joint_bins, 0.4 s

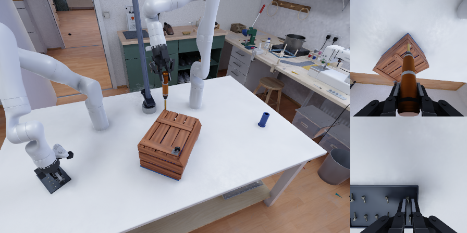R joints -49 42 -26 115 34 32 119, 405 -530 28, 0 0 -100, 86 51 0, 8. L joints 66 0 -18 101 29 81 82, 234 43 373, 47 6 -88, -14 99 -1, 31. Camera 1016 -216 807, -71 29 -64, 36 93 3

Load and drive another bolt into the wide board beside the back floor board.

128 128 128 128 128 128 128 27 128 128 128 128 128 128 128 3
